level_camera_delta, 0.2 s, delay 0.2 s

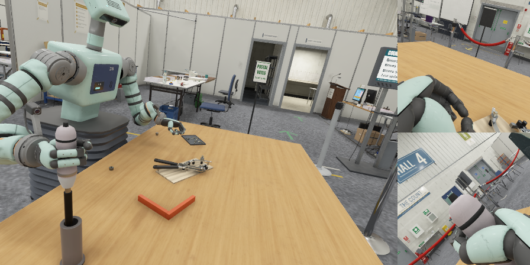R -167 189 395, 95 -6 31, 31 -4 -95, 0, tips 29 54 86, 16 30 63, 4 28 62. L -41 342 1000, 47 50 -72, -84 0 -54, 0, tips 14 -32 90, 16 -47 91, 6 -37 62. Base. Camera 449, 4 30 95, 99 -14 0

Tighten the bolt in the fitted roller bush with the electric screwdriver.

R501474500500500503500t498511492i501509479m500508480 L500500501500500500500t500500500i500500500m500500500 B500500500
